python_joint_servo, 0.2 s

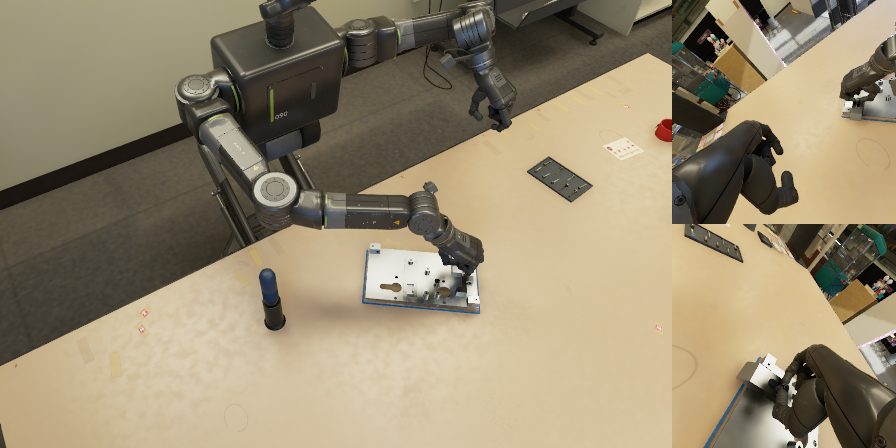R joints 90 0 -86 57 75 -50 7, 624 133 33, 3 1 -100, 63 78 3, 2, tips 18 34 107, 18 57 109, 6 45 65, -10 42 58, -22 41 52. L joints 104 75 -65 125 77 -94 56, 440 329 238, -1 -1 -100, -98 -17 1, 14, tips 17 -26 106, 17 -68 108, 7 -43 74, -10 -40 66, -22 -39 59. Torso joints 183. Base. Camera 1074 -503 1057, -54 35 -77, 54 84 0
right.servo_j([1.567, 0.002, -1.499, 0.991, 1.302, -0.870, 0.129])
right.gripper.move(0.002)
right.move_thumb(0.018, 0.034, 0.107)
right.move_index(0.018, 0.057, 0.109)
right.move_middle(0.006, 0.045, 0.065)
right.move_ring(-0.010, 0.042, 0.058)
right.move_little(-0.022, 0.041, 0.052)
left.servo_j([1.818, 1.316, -1.135, 2.179, 1.338, -1.641, 0.976])
left.gripper.move(0.014)
left.move_thumb(0.017, -0.026, 0.106)
left.move_index(0.017, -0.068, 0.108)
left.move_middle(0.007, -0.043, 0.074)
left.move_ring(-0.010, -0.040, 0.066)
left.move_little(-0.022, -0.039, 0.059)
torso.move(0.183)
base.move(0.000, 0.000, 0.000)

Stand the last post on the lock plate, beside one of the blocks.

right.gripper.move(0.005)
right.move_thumb(0.018, 0.032, 0.107)
right.move_index(0.018, 0.058, 0.109)
right.move_ring(-0.010, 0.042, 0.057)
right.move_little(-0.021, 0.041, 0.052)
left.move_middle(0.007, -0.043, 0.073)
left.move_little(-0.021, -0.039, 0.058)
